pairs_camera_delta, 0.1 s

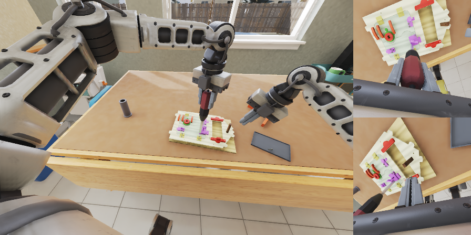R 268 14 468, -35 57 75, 75 65 -14, 2. L 110 -55 445, 1 74 67, 71 47 -52, 34. Base. Head 20 42. Camera 458, 0 -74 -67

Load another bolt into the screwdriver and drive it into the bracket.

R: position x=-25 y=+7 z=-1 rotation rx=+9.5 ry=-14.5 rz=-12.3 grip=-2 | L: position x=+0 y=+4 z=+3 rotation rx=-0.1 ry=+0.0 rz=+0.0 grip=-34 | base forward=+0 left=+0 turn_left=+0.0
